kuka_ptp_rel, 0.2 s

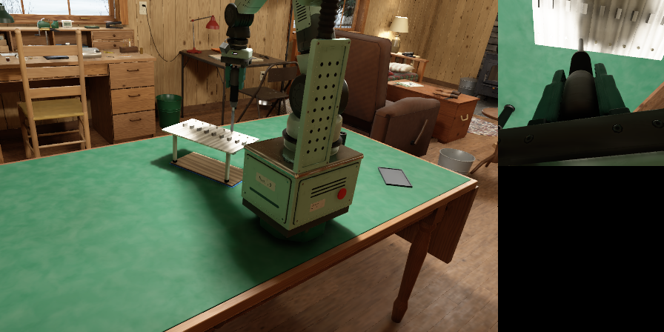R joints 9 16 6 116 -2 49 51, 403 -58 1074, 0 0 -100, 79 61 0, 34. Camera -661 738 1392, 69 -58 -42, -61 -79 8

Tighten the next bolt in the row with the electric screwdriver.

PTP_REL {A1 0.81, A2 0.30, A3 1.00, A4 0.15, A5 -0.42, A6 -0.40, A7 0.43}
GRIP(0.0)
